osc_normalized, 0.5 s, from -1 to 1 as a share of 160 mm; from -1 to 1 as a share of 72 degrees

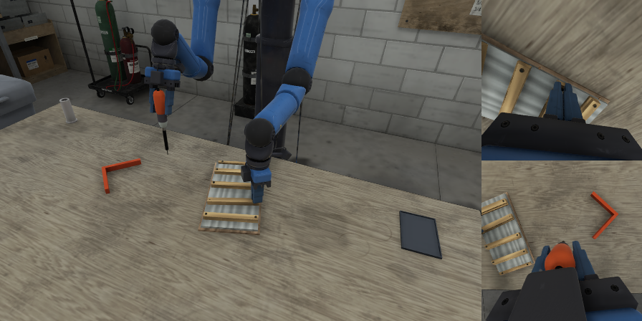R 557 -131 238, 36 4 -93, 18 -98 2, 39. L 596 215 40, 0 0 -100, 78 63 0, 6. Base. Camera 1246 461 665, -74 -34 -58, -42 91 1

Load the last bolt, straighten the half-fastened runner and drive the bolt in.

[0.000, 0.000, 0.000, 0.000, 0.000, 0.000, 0.98, 0.006, 0.001, 0.001, 0.007, -0.007, 0.669, 0.99, 0.000, 0.000, 0.000]
